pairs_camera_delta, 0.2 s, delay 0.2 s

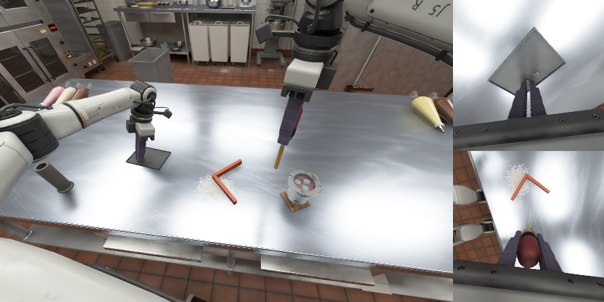R 141 -41 407, 0 71 71, 47 -63 62, 36. L -338 27 673, -30 81 50, 59 57 -57, 8. Base. Head 18 45. Camera 516, 0 -71 -71

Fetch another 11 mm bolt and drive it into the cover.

R: position x=+0 y=-1 z=-1 grip=-10 | L: position x=-1 y=+4 z=+2 grip=-8 | base forward=+0 left=+0 turn_left=+0.0
